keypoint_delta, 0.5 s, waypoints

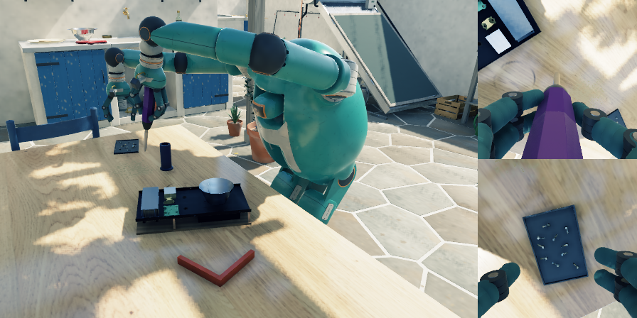R -460 452 1458, 0 100 1, -100 0 -4, 70, tips 0 -44 144, 12 43 146, -12 43 145. L -256 311 1054, -19 96 21, -90 -25 35, 23, tips 0 20 145, 12 -20 146, -12 -20 146. Base. Camera 590, 1 39 92, 100 -1 0

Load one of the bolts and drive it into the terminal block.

R502518504461502507526499485t500514485i500482485m500481485 L500499500514503495487496505t500485494i500513496m500513496
